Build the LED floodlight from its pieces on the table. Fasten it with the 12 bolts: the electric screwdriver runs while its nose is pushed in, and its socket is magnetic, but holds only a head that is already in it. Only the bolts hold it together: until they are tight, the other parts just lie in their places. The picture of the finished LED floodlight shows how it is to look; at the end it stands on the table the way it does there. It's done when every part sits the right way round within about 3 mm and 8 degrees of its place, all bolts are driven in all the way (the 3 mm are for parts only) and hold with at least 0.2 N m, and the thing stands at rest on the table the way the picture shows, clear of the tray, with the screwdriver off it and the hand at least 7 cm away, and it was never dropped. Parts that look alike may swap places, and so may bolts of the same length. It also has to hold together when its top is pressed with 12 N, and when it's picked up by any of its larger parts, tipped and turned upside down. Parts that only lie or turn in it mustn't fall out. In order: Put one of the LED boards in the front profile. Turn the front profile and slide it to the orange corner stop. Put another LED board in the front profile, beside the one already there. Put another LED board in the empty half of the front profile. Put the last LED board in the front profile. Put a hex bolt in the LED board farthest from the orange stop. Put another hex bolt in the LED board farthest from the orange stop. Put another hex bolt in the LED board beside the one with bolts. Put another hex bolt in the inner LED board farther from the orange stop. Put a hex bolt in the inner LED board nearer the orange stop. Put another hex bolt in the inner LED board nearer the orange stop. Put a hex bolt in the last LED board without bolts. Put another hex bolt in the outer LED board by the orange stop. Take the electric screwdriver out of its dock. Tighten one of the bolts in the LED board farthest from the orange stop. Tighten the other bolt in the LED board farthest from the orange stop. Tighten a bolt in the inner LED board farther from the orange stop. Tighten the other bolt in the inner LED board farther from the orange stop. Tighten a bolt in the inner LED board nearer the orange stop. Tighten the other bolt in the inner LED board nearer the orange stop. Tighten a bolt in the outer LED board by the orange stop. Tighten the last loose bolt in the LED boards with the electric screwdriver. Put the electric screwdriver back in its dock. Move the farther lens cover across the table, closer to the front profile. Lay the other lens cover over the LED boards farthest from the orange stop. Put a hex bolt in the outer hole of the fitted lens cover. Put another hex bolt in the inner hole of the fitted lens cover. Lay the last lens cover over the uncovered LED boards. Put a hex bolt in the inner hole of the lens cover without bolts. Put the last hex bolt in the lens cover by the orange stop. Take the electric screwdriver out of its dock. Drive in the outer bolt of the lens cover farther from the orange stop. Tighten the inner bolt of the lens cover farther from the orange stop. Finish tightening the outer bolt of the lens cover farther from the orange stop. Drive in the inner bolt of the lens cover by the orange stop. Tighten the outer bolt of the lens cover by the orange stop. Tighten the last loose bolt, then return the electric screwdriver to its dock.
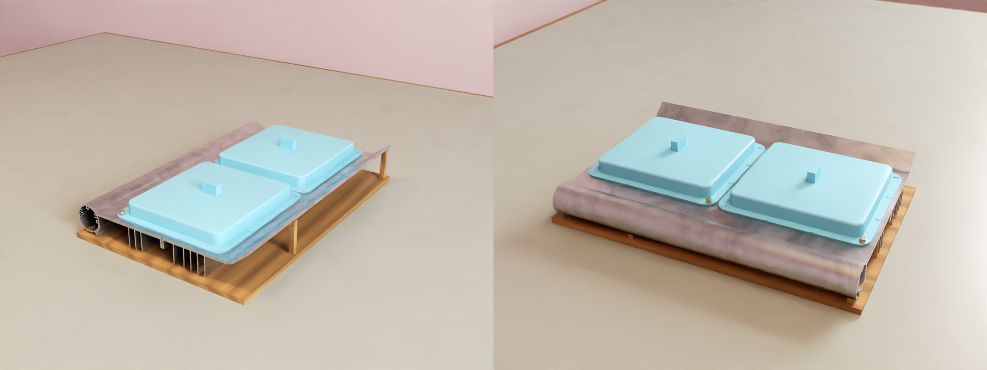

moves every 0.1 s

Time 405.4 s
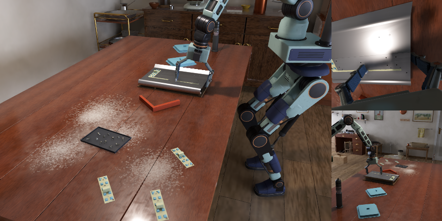C529 R530633551483598505595517474137e591496573

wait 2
R500500501
R499500501
R498500503500498500500
R500501505500494500500
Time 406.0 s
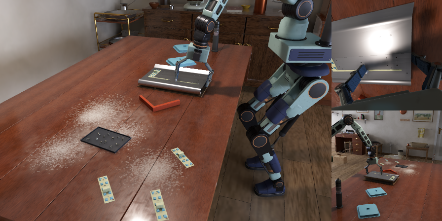C529 R530633551483599505595517475138e591496574

R501501507500491500500
R501500508500489500500
R501500509500486500500
R501500509500483500500
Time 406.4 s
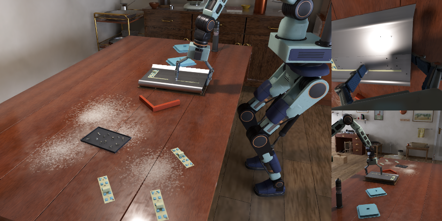C529 R530633554483598502597517484138e591495578

R501500510501481500500
R501500510501479500500
R501500510501479500500e496501525
R500501509501478500500
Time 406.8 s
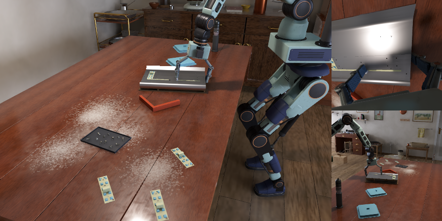C529 R531633559482598498598518506138e591494585

R499501510501478500500
R498501511501477499500
R497501512501477500500
R497501513501476500500
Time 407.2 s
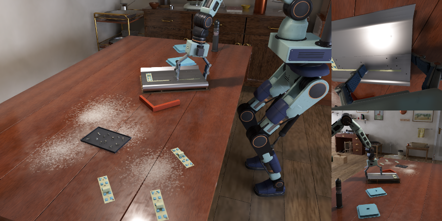C529 R530633564483598494594518529138e590495594

R496501512501476500500
R495501513502475500500
R495501513502476500500
R494501512501476499500
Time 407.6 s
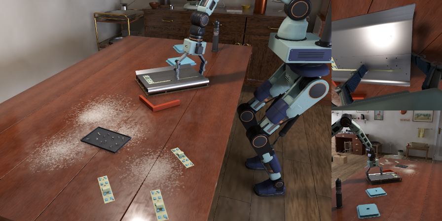C529 R528633569484598491584518550138e589497604

R493501512501475499500
R492502512501475500500
R491501512501476500500
R490501511501476500500
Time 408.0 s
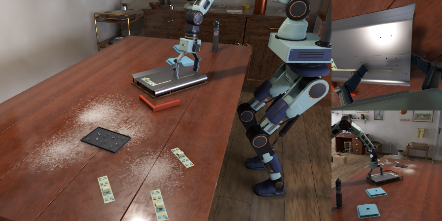C529 R524633575488598487570518569138e588502614

R488501511502475501500e495518523
R488501510501475501500
R489502508501476500500
R488501508501477500500
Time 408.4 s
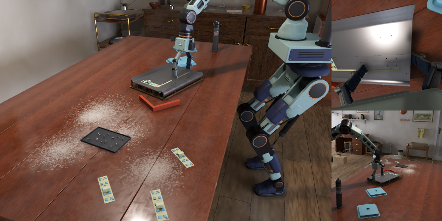C529 R520633579491598485553517583138e586509622

R487501507501477501500
R487501506501478501500
R486501505501478501500
R486501504501479501500
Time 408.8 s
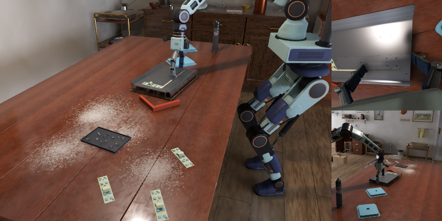C529 R513633582494599484532517593138e584516626

R487501504501479501500
R488502503501480501500
R488501502501481501500
R488501501501481501500
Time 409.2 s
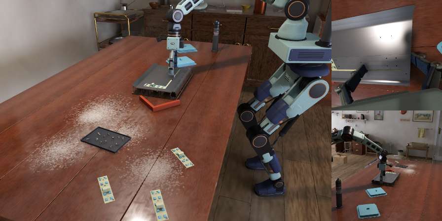C529 R508633584497599483515517597137e581522627

R490502501
R495501500501493501500
R498501499501497501500
R498501499
